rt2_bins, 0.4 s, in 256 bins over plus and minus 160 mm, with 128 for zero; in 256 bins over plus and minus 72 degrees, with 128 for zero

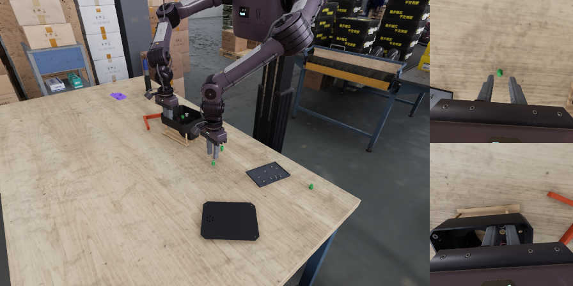R 493 -133 852, 0 0 -100, 18 -98 0, 15. L 464 168 815, 0 0 -100, 0 -100 0, 28. Base. Camera 958 787 1394, -52 -65 -55, -78 63 1

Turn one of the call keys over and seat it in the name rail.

0 128 128 128 128 128 128 254 127 131 111 128 128 128 189 128 128 128
